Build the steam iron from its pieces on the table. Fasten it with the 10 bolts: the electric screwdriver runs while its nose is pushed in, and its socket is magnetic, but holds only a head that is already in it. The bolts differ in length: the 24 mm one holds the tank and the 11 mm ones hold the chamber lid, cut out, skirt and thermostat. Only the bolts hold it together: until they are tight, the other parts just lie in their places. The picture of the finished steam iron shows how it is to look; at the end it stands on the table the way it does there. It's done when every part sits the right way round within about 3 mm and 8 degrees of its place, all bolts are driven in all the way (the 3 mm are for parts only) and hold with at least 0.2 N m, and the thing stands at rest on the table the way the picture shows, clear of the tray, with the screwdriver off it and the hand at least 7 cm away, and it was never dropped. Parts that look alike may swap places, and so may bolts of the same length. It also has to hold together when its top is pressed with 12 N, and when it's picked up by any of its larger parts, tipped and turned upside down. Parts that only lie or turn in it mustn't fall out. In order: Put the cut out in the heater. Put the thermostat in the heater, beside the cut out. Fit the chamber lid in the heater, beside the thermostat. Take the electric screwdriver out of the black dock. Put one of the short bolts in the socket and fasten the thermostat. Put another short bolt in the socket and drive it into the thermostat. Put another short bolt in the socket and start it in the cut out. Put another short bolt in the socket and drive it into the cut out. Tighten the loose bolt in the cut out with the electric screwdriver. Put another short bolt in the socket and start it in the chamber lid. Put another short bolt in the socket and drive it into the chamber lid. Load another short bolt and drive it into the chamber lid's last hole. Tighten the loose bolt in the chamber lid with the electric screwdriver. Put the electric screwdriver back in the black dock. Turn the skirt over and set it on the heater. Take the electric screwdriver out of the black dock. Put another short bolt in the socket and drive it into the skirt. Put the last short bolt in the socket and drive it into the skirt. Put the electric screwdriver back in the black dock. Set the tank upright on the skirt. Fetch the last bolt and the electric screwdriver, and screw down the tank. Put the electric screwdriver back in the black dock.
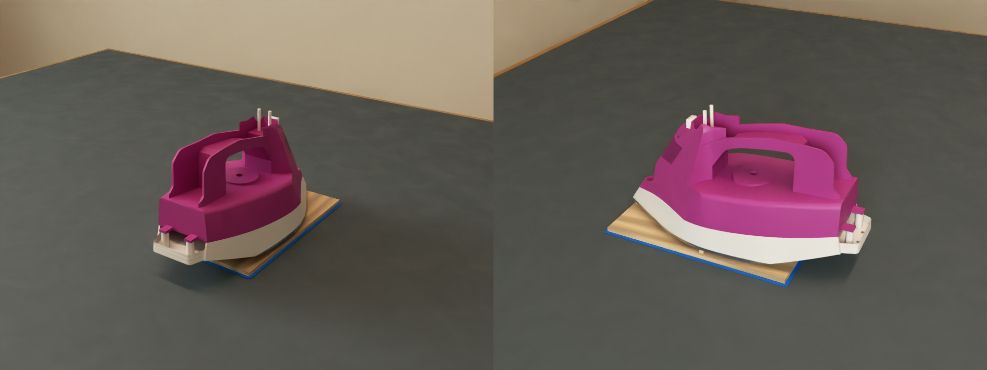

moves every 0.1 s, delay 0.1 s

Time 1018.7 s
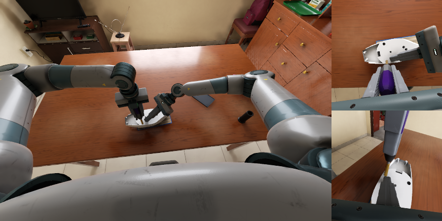C560 R472663326429560463454500589000e596591333 L467638323500600499597500522029e383571317

hold
L500501499
hold
hold
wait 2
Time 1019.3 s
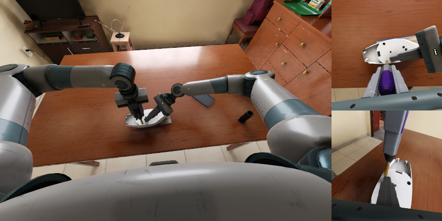C560 R472663326429560463454500589000e596591333 L467638323500600499597500523029e382571317

hold
hold
hold
hold
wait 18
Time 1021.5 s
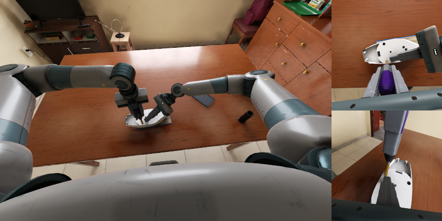C560 R472663326429560463454500589000e596591333 L467638323500600499597500523029e382571317

hold
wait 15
L500503499
L500504499
L500505499
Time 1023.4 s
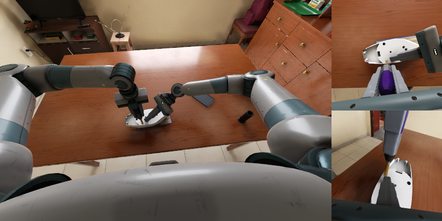C560 R472663326429560463454500589000e596591333 L467638323500600499597500523029e382571317

L500505499
L500505499
hold
L500504499
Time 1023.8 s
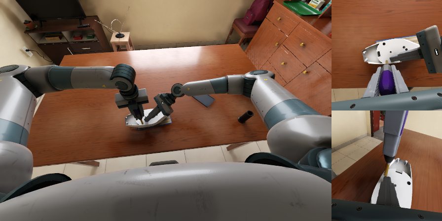C560 R472663326429560463454499589000e596591333 L467639323500600499597500523029e382572317

L499504499
L499505500
hold
L500505499
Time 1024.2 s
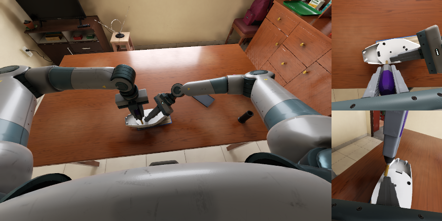C560 R472663326429560463454499589000e596591333 L467640323500600499597500523029e382573317

L500504499
hold
hold
hold
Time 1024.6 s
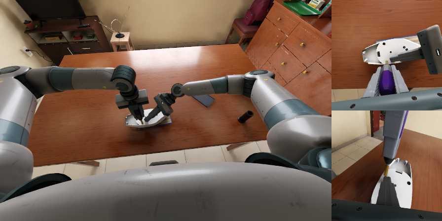C560 R472663326429560463454499589000e596591333 L467641323500600499597500523029e382573317

hold
hold
hold
hold
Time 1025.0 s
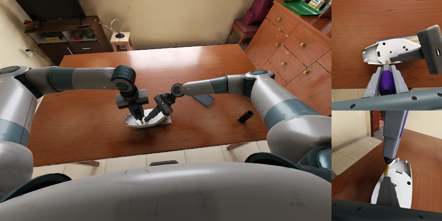C560 R472663326429560463454499589000e596591333 L467641323500600499597500523029e382573317

hold
hold
hold
hold
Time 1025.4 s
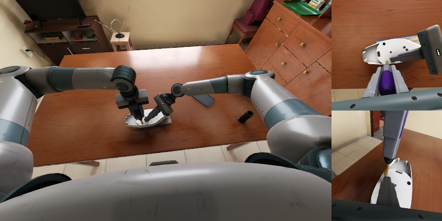C560 R472663326429560463454500589000e596591333 L467641323500600499597500523029e382573317

hold
hold
hold
hold
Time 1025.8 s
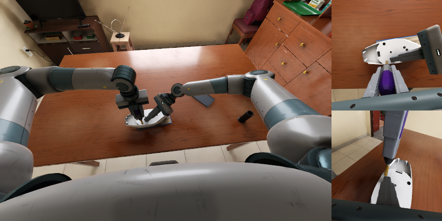C560 R472663326429560463454499589000e596591333 L467641323500600499597500523029e382573317

hold
hold
hold
hold
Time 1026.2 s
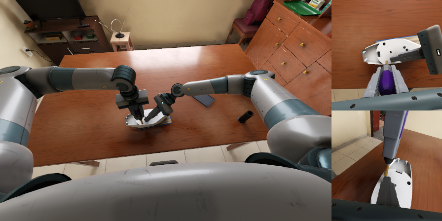C560 R472663326429560463454499589000e596591333 L467641323500600499597500523029e382573317

hold
hold
hold
hold
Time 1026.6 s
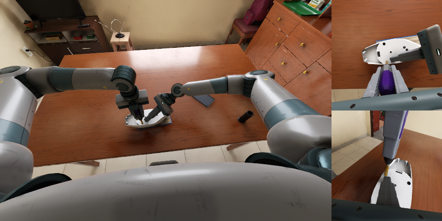C560 R472663326429560463454500589000e596591333 L467641323500600499597500523029e382573317

hold
hold
hold
hold
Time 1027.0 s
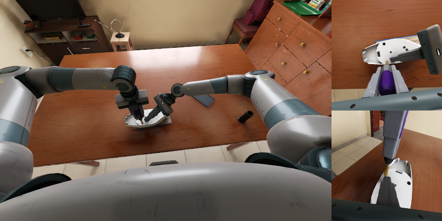C560 R472663326429560463454500589000e596591333 L467641323500600499597500523029e382573317

hold
hold
hold
hold
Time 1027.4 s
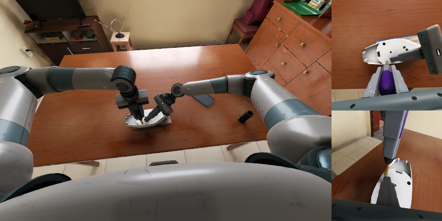C560 R472663326429560463454500589000e596591333 L467641323500600499597500522029e382573317

hold
hold
hold
hold
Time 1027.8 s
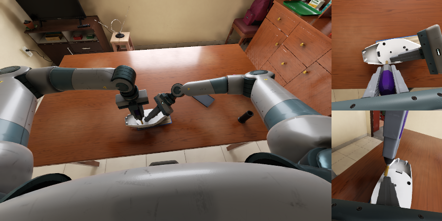C560 R472663326429560463454500589000e596591333 L467641323500600499597500523029e382573317

hold
hold
hold
hold
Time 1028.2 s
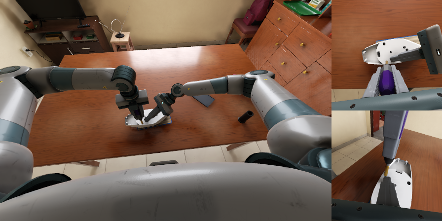C560 R472663326429560463454500589000e596591333 L467641323500600499597500523029e382573317

hold
hold
hold
hold
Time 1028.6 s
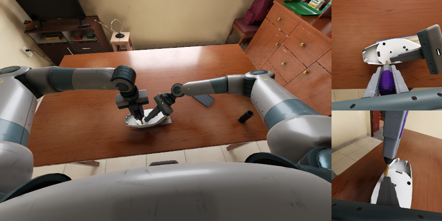C560 R472663326429560463454500589000e596591333 L467641323500600499597500523029e382573317

hold
hold
hold
L500503499
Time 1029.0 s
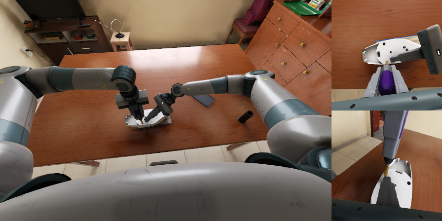C560 R472663326429560463454500589000e596591333 L467641323500600499597500523029e382573317

hold
hold
hold
hold
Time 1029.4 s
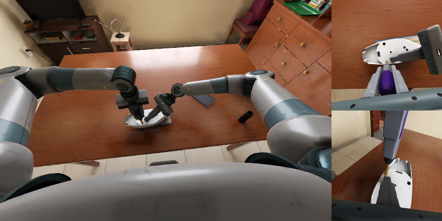C560 R472663326429560463454500589000e596591333 L467641323500600499597500523029e382573317

L500503499
hold
hold
hold
